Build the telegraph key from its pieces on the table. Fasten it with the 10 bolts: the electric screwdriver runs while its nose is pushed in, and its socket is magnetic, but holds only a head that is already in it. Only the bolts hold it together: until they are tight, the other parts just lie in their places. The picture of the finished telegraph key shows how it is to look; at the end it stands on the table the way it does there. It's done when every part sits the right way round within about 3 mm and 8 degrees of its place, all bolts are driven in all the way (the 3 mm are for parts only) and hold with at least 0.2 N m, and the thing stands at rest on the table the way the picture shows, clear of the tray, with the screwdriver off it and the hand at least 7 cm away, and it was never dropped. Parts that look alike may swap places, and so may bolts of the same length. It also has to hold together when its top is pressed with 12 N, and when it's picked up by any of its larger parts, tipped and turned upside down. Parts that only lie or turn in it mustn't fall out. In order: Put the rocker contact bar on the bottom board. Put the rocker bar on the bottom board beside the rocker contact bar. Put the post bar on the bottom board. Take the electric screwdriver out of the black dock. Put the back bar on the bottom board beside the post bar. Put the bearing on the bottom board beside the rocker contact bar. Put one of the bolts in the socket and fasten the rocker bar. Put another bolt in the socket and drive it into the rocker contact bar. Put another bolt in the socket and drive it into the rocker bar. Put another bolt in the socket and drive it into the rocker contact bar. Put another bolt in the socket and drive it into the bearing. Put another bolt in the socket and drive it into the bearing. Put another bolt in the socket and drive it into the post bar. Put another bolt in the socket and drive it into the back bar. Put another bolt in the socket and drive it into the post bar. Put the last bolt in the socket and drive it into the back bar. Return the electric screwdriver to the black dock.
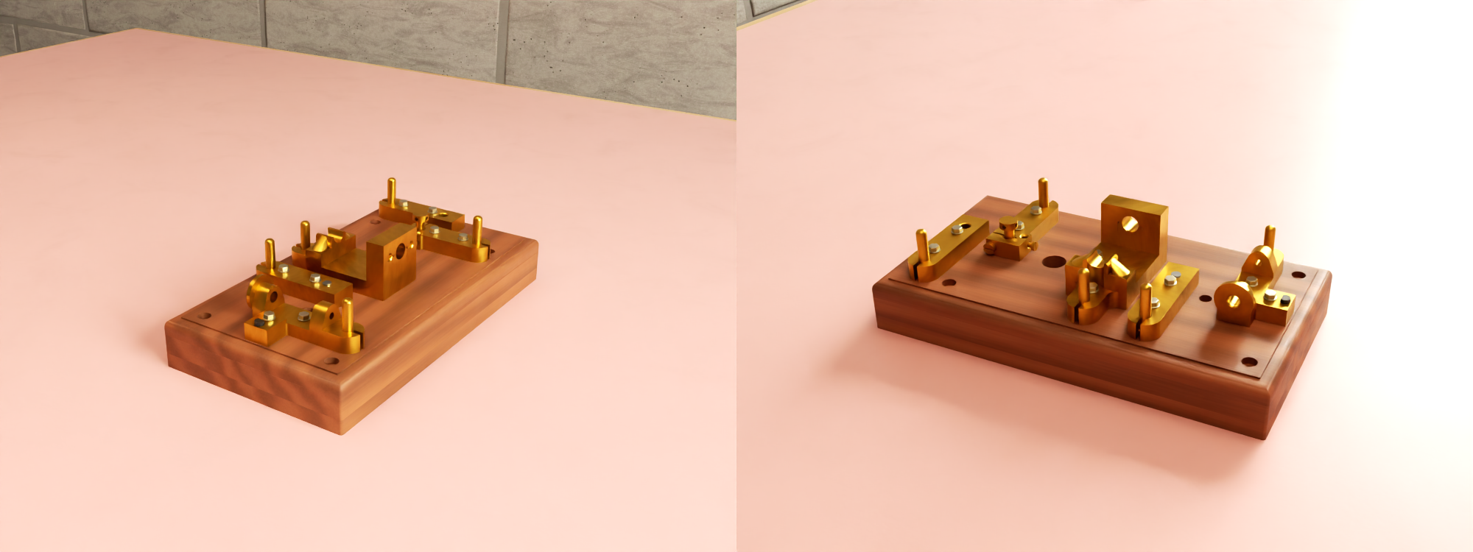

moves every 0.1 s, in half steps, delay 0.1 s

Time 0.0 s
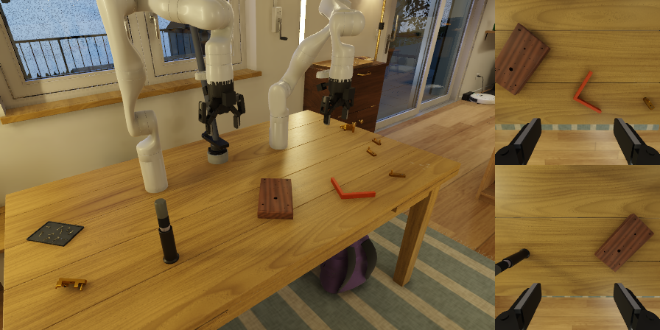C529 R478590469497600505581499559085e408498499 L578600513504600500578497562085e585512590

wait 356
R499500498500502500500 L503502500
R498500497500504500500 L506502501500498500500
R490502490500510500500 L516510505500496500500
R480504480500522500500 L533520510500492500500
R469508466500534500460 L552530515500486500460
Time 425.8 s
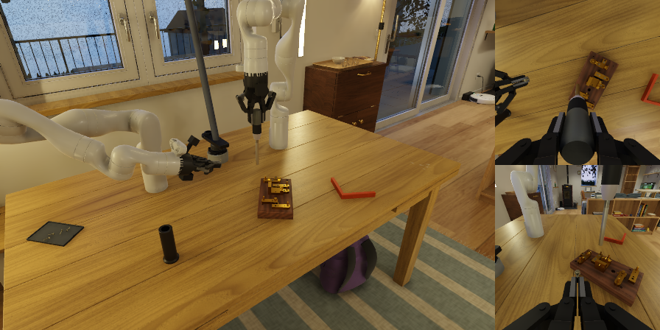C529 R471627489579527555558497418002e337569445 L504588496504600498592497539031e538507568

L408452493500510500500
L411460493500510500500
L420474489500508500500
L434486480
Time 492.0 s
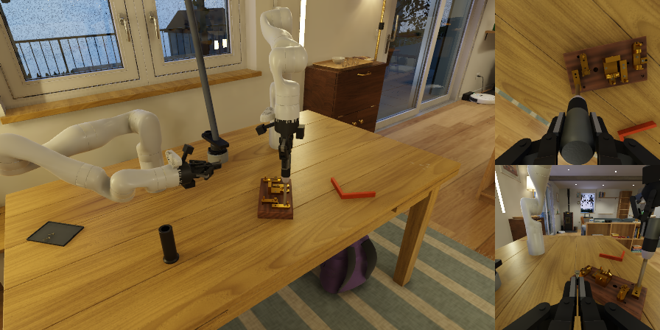C529 R471627489582505557557497418002e331593443 L528618472504600502522498597031e525521548

hold
hold
hold
hold
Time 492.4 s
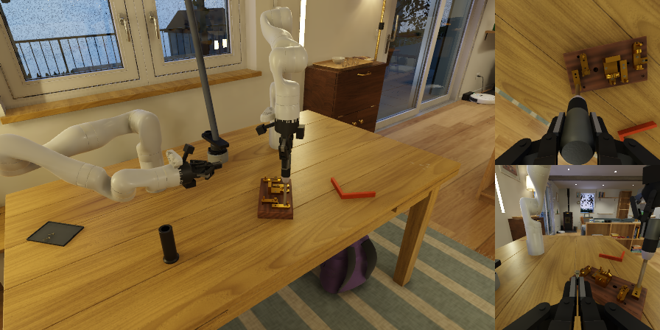C529 R471627490582505557557497418002e332593443 L528618472503600501522498597031e525521548

L500510500
hold
hold
hold
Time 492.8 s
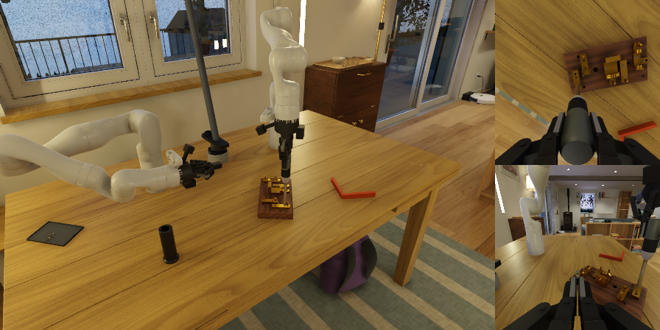C529 R471627490582505557557497418002e332593443 L528619472504600502522498597031e525521548

hold
L503508500
hold
hold
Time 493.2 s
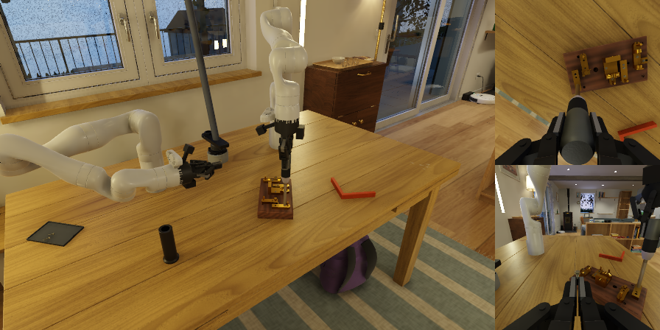C529 R471627490582505557557497418002e332593443 L529619472503600502522498597031e525521548

L503510500
hold
L500510500
L500510500
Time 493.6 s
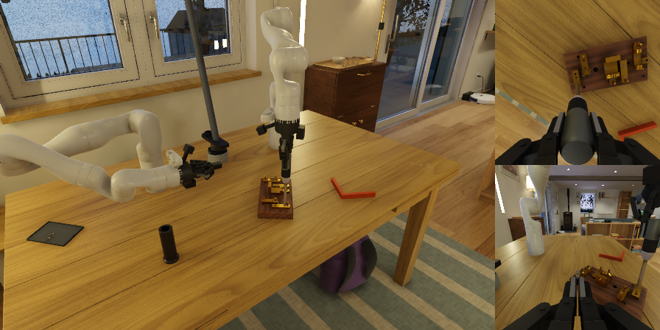C529 R471627490582505557557497418002e332593443 L529619472503600502522498597031e525521548

L502510499
L502510499
hold
hold
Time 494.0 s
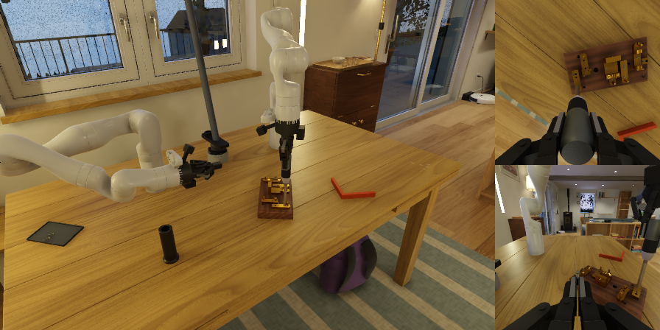C529 R471627490582505557557497418002e332593443 L529619472503600502521497598031e525522547

hold
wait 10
L500506500
L500502500
L498494501
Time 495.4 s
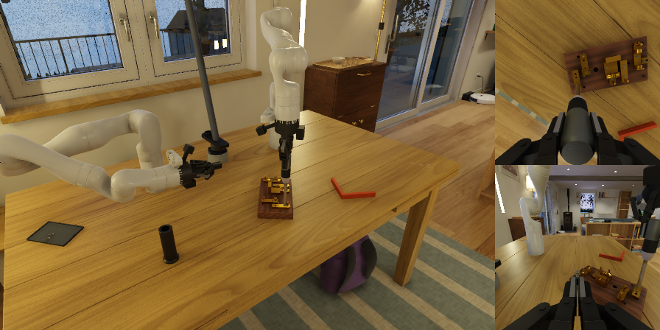C529 R471627490582505557557497418002e332593443 L529619472503600502522497597031e525521548

L500484503
L500468503
L497444502e495492509
L488432501500498500500
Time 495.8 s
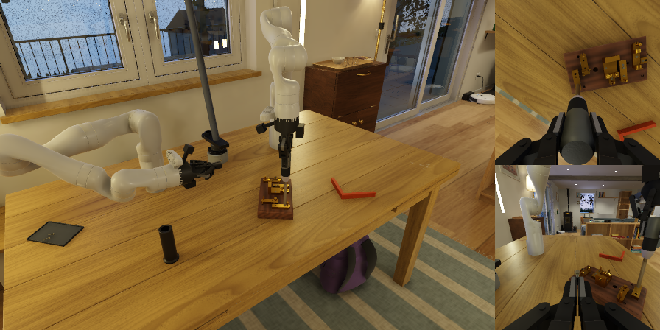C529 R471627490582505557557497418002e332593443 L528616473504600501522498597031e525520549

L475434510500496500500
L458434518500494500500
L438440525500494500500
L426446532500492500500
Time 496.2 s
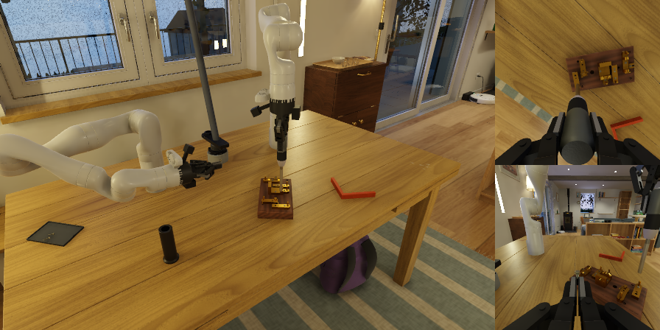C529 R471627490582505557557497418002e332593443 L523602475504600501519498598031e523518553

L420450537500490500500
L418448541500490500500
L418452544500490500500
L419450543500490500500e464490528
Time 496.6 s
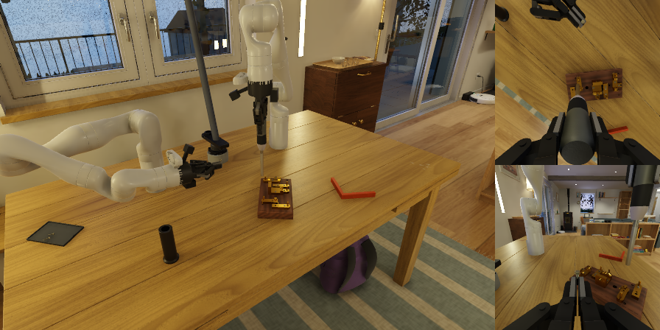C529 R471627490582505557557497418002e332593443 L509592481504600501514498599031e517514560

L419450540501490502500
L421456536501490502500
L428464528500492500500
L435476517502494499500
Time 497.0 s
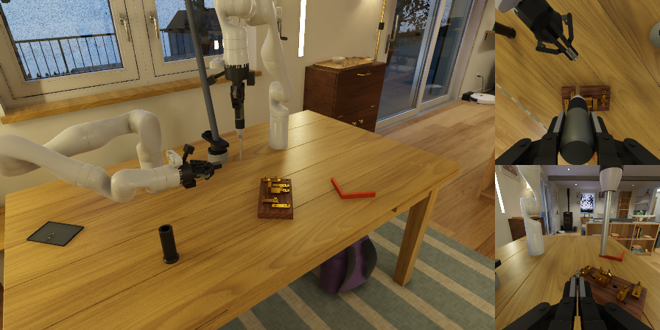C529 R471627490582505557557497418002e332593443 L489581491503600502505498600031e510512566

L442490504
L452500494500498500500
L465506487
L477506487
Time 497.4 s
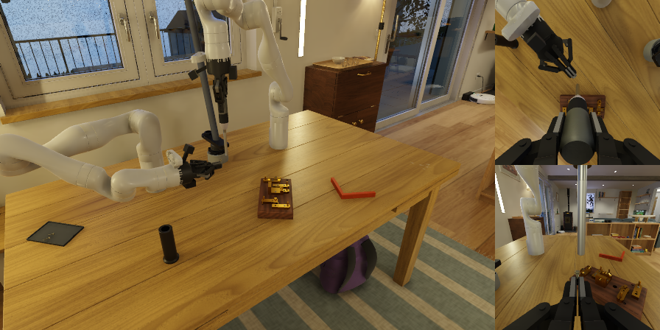C529 R471627490582505557557497418002e332593443 L477578493504600502502498600031e504515564

L487504493501500502500
hold
R500498500 L499498498
hold
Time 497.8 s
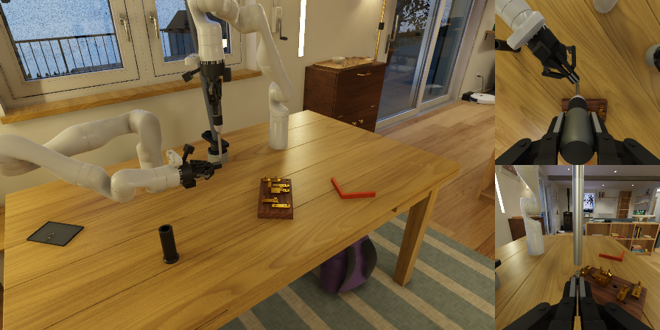C529 R471627490582505557557497418002e332593443 L473579491503600502502498600031e502518561

hold
hold
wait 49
L500502500
L500506500
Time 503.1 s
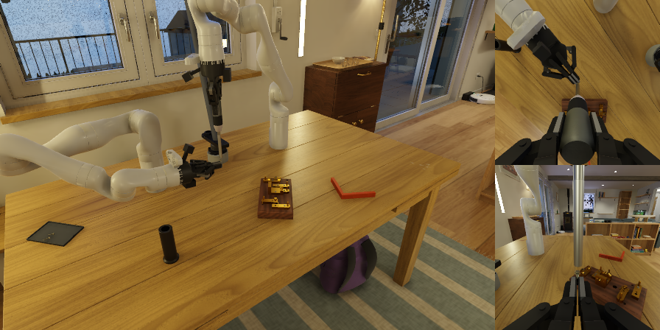C529 R471627490582505557557497418002e332593443 L473579491503600502502498600031e502518561

L498508501
L498506501
L500504500
L500504500
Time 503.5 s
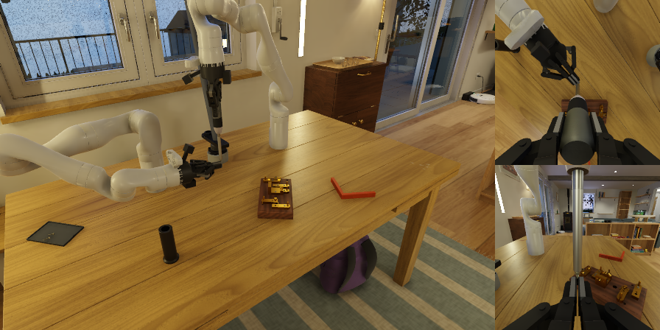C529 R471627490582505557557497418002e332593443 L473581491503600502502498600031e502518561

hold
hold
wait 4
L499502498
L496500498
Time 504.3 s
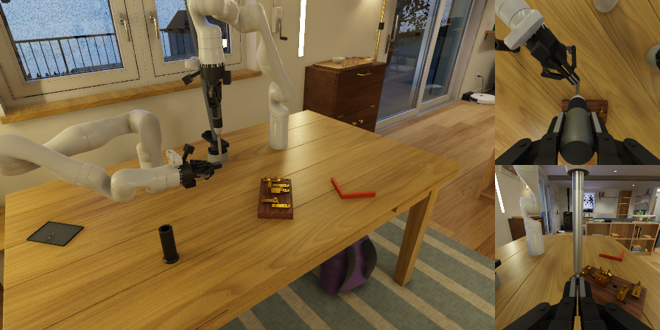C529 R471627490582505557557497418002e332593443 L473581491503600502502498600031e502517561

L498500497
L504500499
L504500502
L501498504
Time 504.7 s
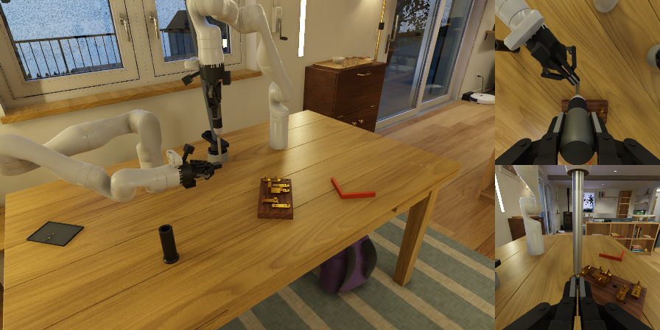C529 R471627490582505557557497418002e332593443 L473581491503600502502498600031e502518561

L497500502
R500500500
L500502500500514500500
L499502498500536500500
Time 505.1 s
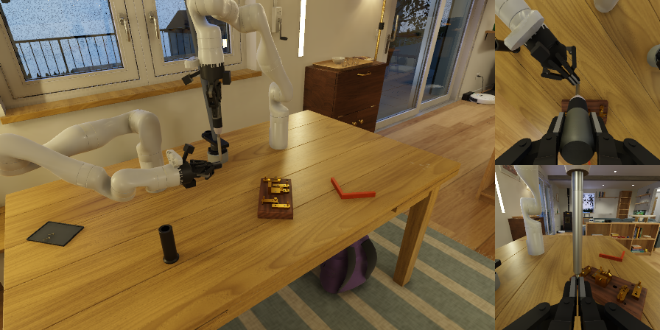C529 R471627490582505557557497418002e332593443 L473581491503600502503498600031e502517562

L499500498500554500500e517498492
L498500497500564500500e532498485
L499500498501566502500e542496485
L500500500501568502500e544498481
